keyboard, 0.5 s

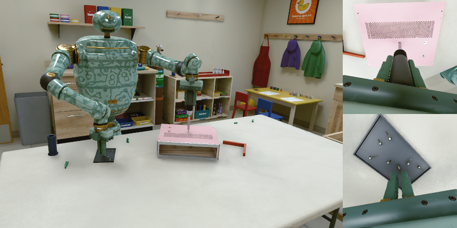R -318 566 1144, 0 100 0, 90 -1 -44, 9. L 113 338 1296, 0 100 -1, -96 0 29, 33. Base. Camera 600, 1 30 95, 100 -4 0

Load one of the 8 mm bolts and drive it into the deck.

L> f12 w1 x33
